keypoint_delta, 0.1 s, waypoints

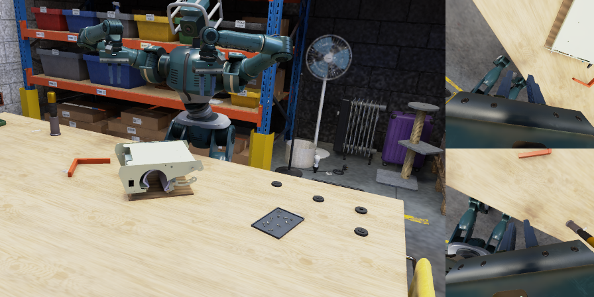R -425 288 1513, 0 100 0, -96 0 -30, 18. L -43 289 1390, 1 100 1, -93 1 -37, 30. Base. Camera 579, 2 35 94, 100 -6 0

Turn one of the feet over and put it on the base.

R500499500 L502500501497500498497501498 B513565489
